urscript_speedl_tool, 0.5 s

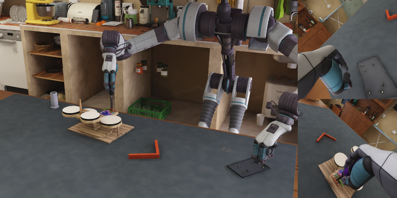R -186 587 1658, 0 100 2, -12 2 -99, 25, tips 22 36 153, 33 80 154, 8 82 154. L 443 716 1159, 0 100 0, 78 0 63, 0, tips 24 -44 134, 27 -72 136, 9 -54 93. Base. Camera 1547, 0 37 93, 100 0 0

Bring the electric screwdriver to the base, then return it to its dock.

speedl(in_tool([0.000, 0.000, 0.004, 0.00, 0.00, 0.00]), a=5) # right
rq_move(234) # right
set_thumb([0.000, 0.000, 0.000]) # right
set_index([0.000, 0.000, 0.000]) # right
set_middle([0.000, 0.000, 0.000]) # right
speedl(in_tool([0.000, 0.000, 0.000, 0.00, 0.00, 0.00]), a=5) # left
rq_move(255) # left
set_thumb([0.000, 0.000, 0.000]) # left
set_index([0.000, 0.000, 0.000]) # left
set_middle([0.000, 0.000, 0.000]) # left
set_base([0.000, 0.000, 0.000])
